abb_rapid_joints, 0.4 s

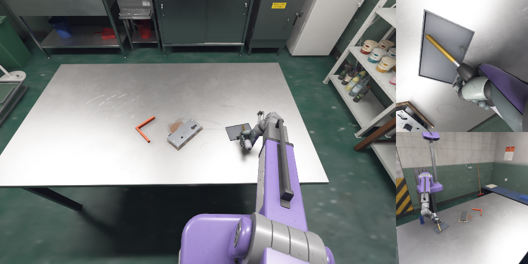R joints 18 69 113 30 -87 74, 577 -21 39, 3 95 -32, -20 -30 -93, 0, tips 36 65 101, 19 31 74, 5 29 74, -8 26 69, -20 27 69. Torso joints 685. Base. Head 1 55. Camera 28 172 894, 57 1 -82, 2 -100 0
MoveAbsJ [18.2,68.7,112.5,30.3,-86.8,73.7], vmax, fine, tool0;
g_MoveTo 0.0;
Set_thumb [36.1,65.5,101.5];
Set_index [19.1,31.5,73.5];
Set_middle [5.5,28.6,74.3];
Set_ring [-8.0,26.0,68.6];
Set_little [-20.1,27.2,68.7];
Set_torso [685.0];
Set_base [0.0,0.0,0.0];
Set_head [1.0,55.0];

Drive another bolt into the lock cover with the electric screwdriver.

MoveAbsJ [18.3,69.1,107.2,30.0,-87.5,74.0], vmax, fine, tool0;
Set_thumb [33.6,70.2,98.7];
Set_index [19.9,30.5,64.5];
Set_middle [5.5,28.5,74.2];
Set_ring [-7.5,28.0,51.6];
Set_little [-17.2,27.2,50.7];
Set_head [0.9,55.0];
